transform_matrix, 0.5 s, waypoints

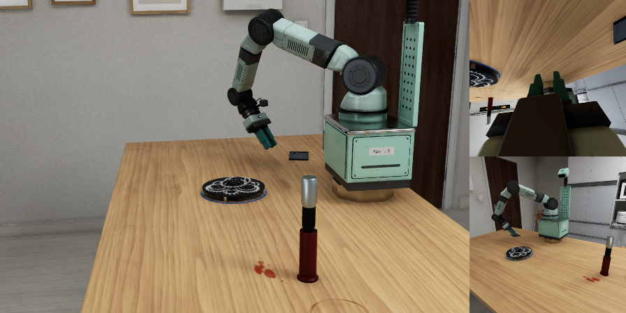R 245 -324 95, -43 46 -78, -73 -69 0, 24. Camera 613 1656 594, -11 -96 -26, -99 12 -2
matrix: 0.535 -0.727 -0.430 0.245 -0.565 -0.687 0.457 -0.324 -0.627 -0.002 -0.779 0.095; gripper: 0.024

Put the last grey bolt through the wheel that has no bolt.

matrix: 0.884 -0.340 -0.321 0.167 -0.320 -0.940 0.115 -0.419 -0.341 0.001 -0.940 0.086
